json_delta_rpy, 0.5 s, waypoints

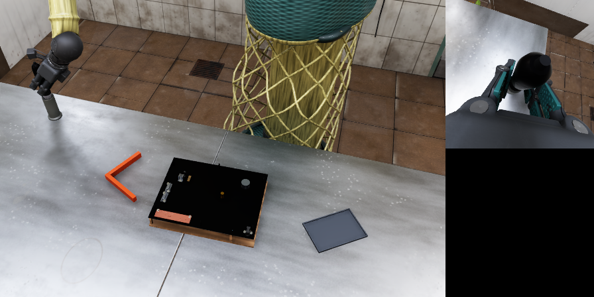R 750 -489 897, 22 -61 -76, -94 -34 0, 29. Base. Camera 1247 662 1762, -54 -43 -73, -62 78 0

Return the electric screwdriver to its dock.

{"arm": {"position": {"x": 0.8, "y": 0.6, "z": 0.8}, "rotation": {"roll": -0.3, "pitch": 0.4, "yaw": 0.0}, "grip": 0.17}}
